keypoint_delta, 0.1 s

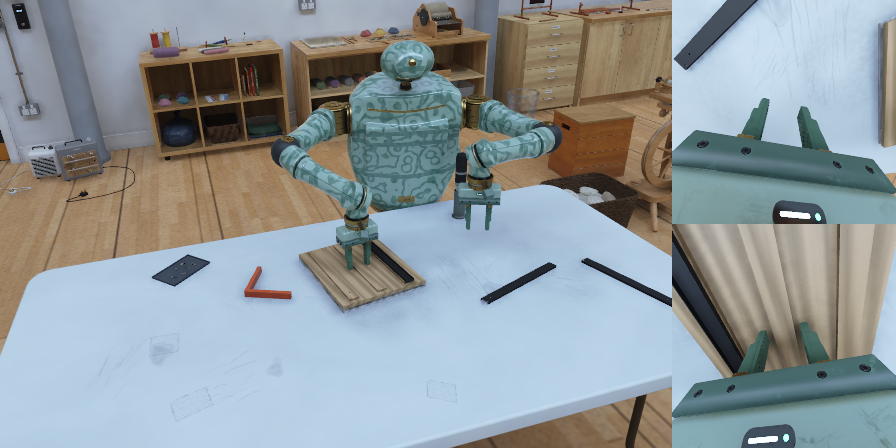R 18 857 1419, 0 100 1, -90 0 -43, 44. L 361 766 1445, 1 100 0, -98 1 19, 41. Base. Camera 893, -2 46 89, 100 5 0

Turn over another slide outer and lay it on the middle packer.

R499495500 L500500500500501500500501500
